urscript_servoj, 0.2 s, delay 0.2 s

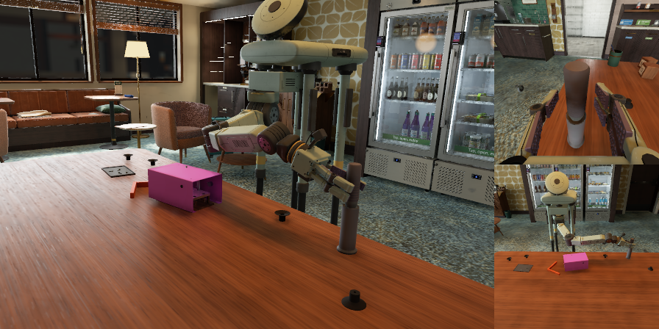R joints -19 81 -76 69 -78 33 -27, 575 726 159, -17 92 -34, 98 18 1, 62. Torso joints 579. Base. Camera 1307 1246 419, -61 -76 -24, -78 62 2
servoj([-0.3251, 1.4151, -1.3212, 1.2064, -1.3571, 0.5803, -0.4771])
rq_move(123)
set_torso([0.579])
set_base([0.000, 0.000, 0.0000])

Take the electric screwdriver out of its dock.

rq_move(211)
